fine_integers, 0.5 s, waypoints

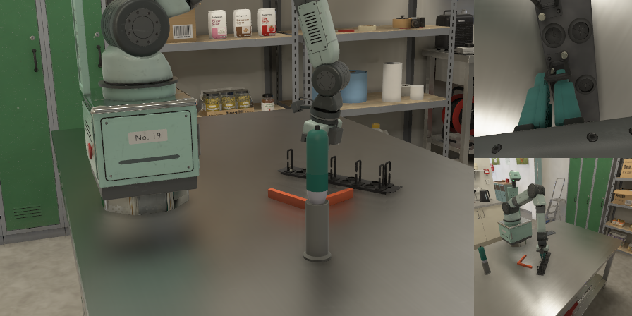R 405 -18 27, -10 14 -98, 84 54 -1, 11. Camera -203 -1332 449, 29 92 -26, 95 -31 -3
40522,-1822,2733,-14301,-26145,-1113,1083

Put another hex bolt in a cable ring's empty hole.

41130,-1771,8089,-14439,-26099,-1009,1483
